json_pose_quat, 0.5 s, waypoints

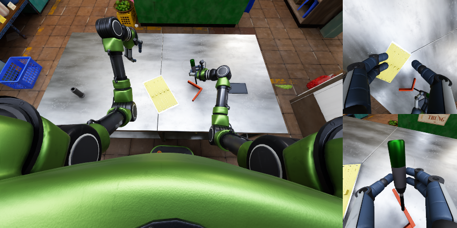R 692 -123 903, 76 34 -55, 47 -88 10, 23, tips 0 -21 145, 12 19 146, -12 19 146. L 655 242 1047, 17 2 -99, 86 -50 14, 50, tips 0 34 145, 12 -33 146, -12 -32 146. Base. Camera 91 3 1577, 36 2 -93, 6 -100 0
{"right": {"position": [0.692, -0.123, 0.903], "rotation": [0.072, -0.848, -0.235, -0.469], "gripper": 0.023, "thumb": [0.000, -0.021, 0.145], "index": [0.012, 0.019, 0.146], "middle": [-0.012, 0.019, 0.146]}, "left": {"position": [0.655, 0.242, 1.047], "rotation": [0.033, 0.861, 0.501, 0.079], "gripper": 0.050, "thumb": [0.000, 0.034, 0.145], "index": [0.012, -0.033, 0.146], "middle": [-0.012, -0.032, 0.146]}, "base": [0.000, 0.000, 0.000]}

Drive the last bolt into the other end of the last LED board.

{"right": {"position": [0.664, 0.086, 0.921], "rotation": [0.204, -0.742, -0.276, -0.575], "gripper": 0.008, "thumb": [0.000, 0.001, 0.136], "index": [0.012, 0.002, 0.140], "middle": [-0.012, 0.003, 0.139]}, "left": {"position": [0.654, 0.242, 1.047], "thumb": [0.000, 0.033, 0.145], "index": [0.012, -0.032, 0.146], "middle": [-0.012, -0.033, 0.146]}}
